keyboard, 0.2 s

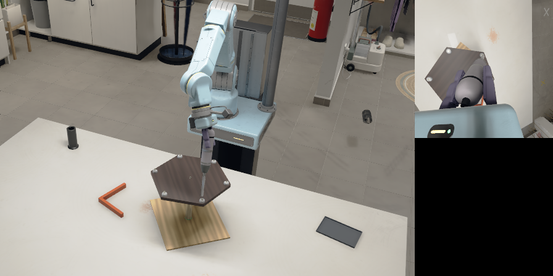R 53 872 1272, 25 85 -47, -34 -38 -86, 34. Base. Camera 1266, 3 56 83, 100 -6 0

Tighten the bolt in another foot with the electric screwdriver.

> a20 r5 s6 i3 x34
